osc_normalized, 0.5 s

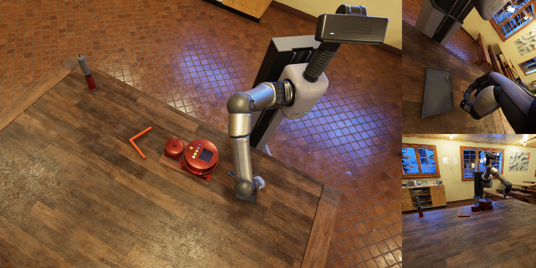R 377 -283 126, -1 3 -100, -31 95 3, 0, tips 15 34 90, 16 45 91, 5 37 55, -8 36 50. Base. Camera 675 -685 1168, -49 20 -85, 22 97 10

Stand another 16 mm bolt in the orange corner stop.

[0.005, -0.003, 0.468, 0.000, 0.000, 0.000, 1.00, 0.000, 0.000, 0.000, 0.000, 0.000, 0.000, 0.000, -0.007, 0.005, 0.000, 0.000, 0.000, 0.000, 0.000, 0.000]
